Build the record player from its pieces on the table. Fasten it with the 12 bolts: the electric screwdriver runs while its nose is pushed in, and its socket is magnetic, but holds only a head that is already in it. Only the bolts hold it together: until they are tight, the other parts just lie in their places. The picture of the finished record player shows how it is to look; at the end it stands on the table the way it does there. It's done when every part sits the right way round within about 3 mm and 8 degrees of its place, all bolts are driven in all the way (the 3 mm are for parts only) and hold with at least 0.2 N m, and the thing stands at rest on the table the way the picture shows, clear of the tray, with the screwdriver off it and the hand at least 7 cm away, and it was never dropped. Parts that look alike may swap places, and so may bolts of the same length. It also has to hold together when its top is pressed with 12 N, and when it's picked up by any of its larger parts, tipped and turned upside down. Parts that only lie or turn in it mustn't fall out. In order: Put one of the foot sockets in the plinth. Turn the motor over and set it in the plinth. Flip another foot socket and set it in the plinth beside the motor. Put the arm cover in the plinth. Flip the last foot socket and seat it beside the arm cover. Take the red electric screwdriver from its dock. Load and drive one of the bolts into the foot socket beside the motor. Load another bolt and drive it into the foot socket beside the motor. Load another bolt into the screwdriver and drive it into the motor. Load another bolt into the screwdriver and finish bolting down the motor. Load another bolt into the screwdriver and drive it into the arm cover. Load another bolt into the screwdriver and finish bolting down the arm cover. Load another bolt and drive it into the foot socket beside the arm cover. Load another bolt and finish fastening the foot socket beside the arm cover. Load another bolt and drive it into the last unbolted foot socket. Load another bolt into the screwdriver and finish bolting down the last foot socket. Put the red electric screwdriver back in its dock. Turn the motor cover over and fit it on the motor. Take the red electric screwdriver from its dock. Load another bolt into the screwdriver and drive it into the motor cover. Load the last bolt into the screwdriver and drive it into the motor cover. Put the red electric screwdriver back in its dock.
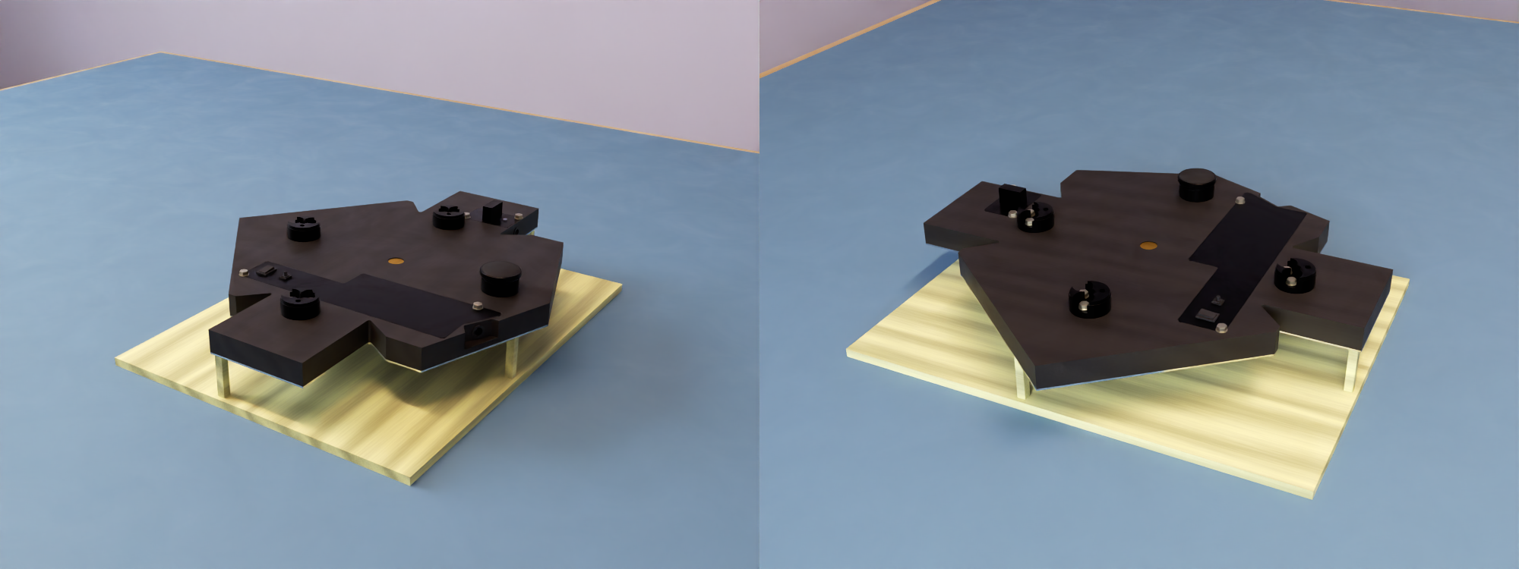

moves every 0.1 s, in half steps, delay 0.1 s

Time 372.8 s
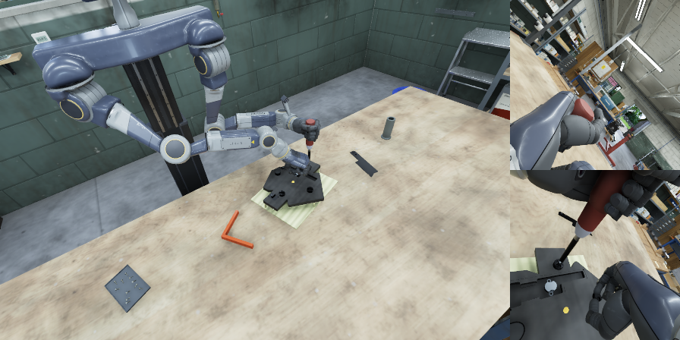C543 R519677429500600500600500502001t517535606i518559608m506543574r490541566l478539559e419615406 L532637437492491401401512507000t536436603i519466573m505467573r491471569l480472567e434645482

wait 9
Lr499487479
hold
hold
hold
hold
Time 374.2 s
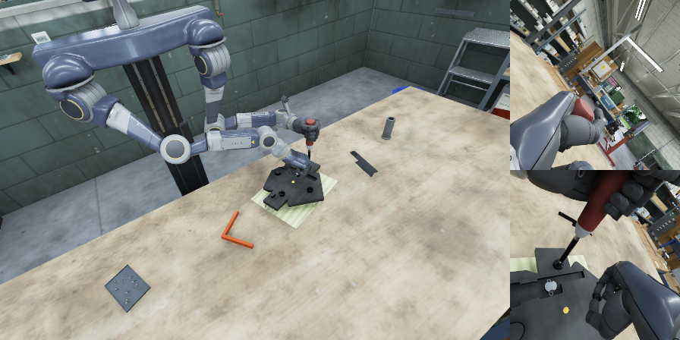C543 R519677429500600500600500502001t517535606i518559608m506543574r490541566l478539559e419615406 L532637437492491401401512507000t536436603i519466573m505467573r491471569l480472567e434645482

Lt497490494
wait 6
Ll497490480
hold
L498496498
L499496496502498498500
L499500494r498487479
L499506494
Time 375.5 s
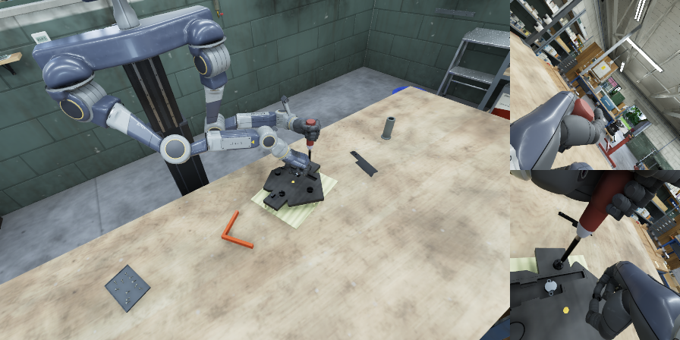C543 R519677429500600500600500502001t517535606i518559608m506543574r490541566l478539559e419615406 L532637436492491401401513507000t536436603i519466573m505467573r491471569l480472567e434645482

L497506496t498490494l498489479
L498504498
L498502500
hold
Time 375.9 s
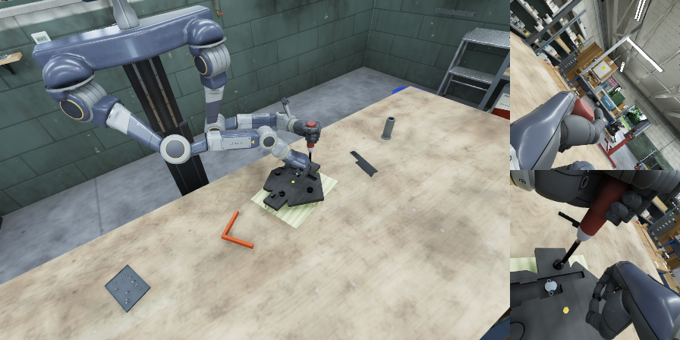C543 R519677429500600500600500502001t517535606i518559608m506543574r490541566l478539559e419615406 L533639435492491401401513507000t536436603i519466573m505467573r491471569l480472567e434645481

L496498501
hold
L496498501502500500500l499489479
hold
hold
hold
Lt498490493l498489479
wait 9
L496496501
hold
hold
Lr499487479
Lt497490494
hold
Ll497490480
hold
hold
hold
Ll498489480
hold
hold
L496498501l498489479
L496500501t498490494
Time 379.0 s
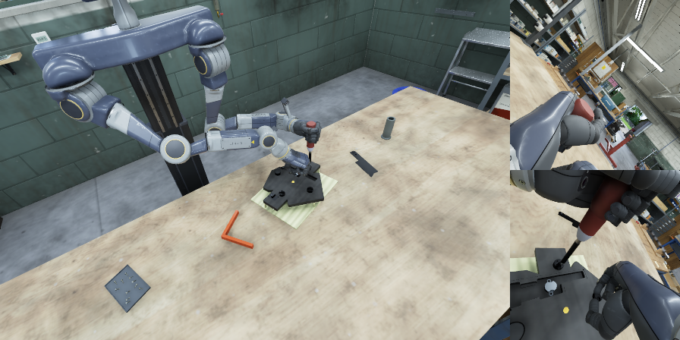C543 R519677429500600500600500502001t517535606i518559608m506543574r490541566l478539559e419615406 L533639435492492401401513507000t536436603i519466573m505467573r491471569l480472567e434645482

hold
L496500501
hold
hold
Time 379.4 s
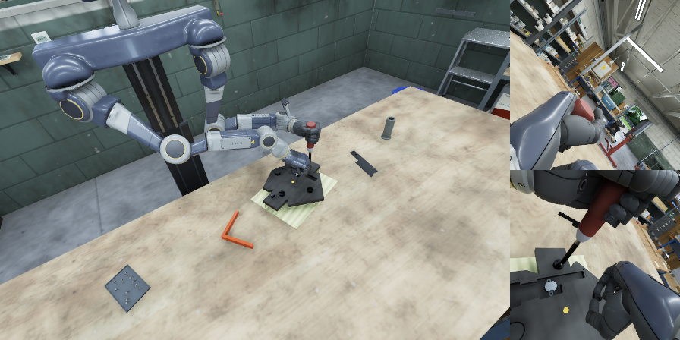C543 R519677429500600500600500502001t517535606i518559608m506543574r490541566l478539559e419615406 L533639435492492401401513507000t536436603i519466573m505467573r491471569l480472567e434645482

Lr498487479
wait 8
L496500501
L496502501
L496502501
L496500501l499489479
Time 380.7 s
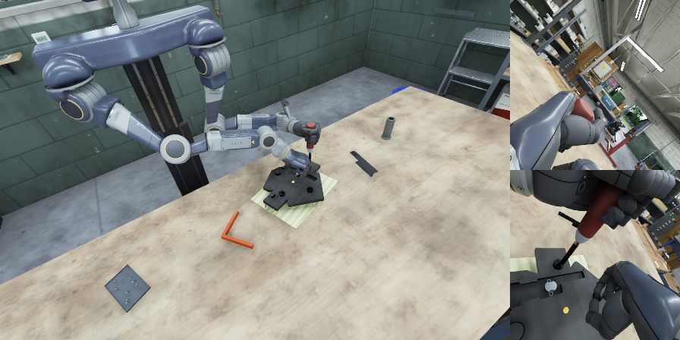C543 R519677429500600500600500502001t517535606i518559608m506543574r490541566l478539559e419615406 L533640435492492401401513507000t536436603i519466573m505467573r491471569l480472567e434645482

L496500501
L496502501500500500500
L496502499l498489479
L498502498500500500500
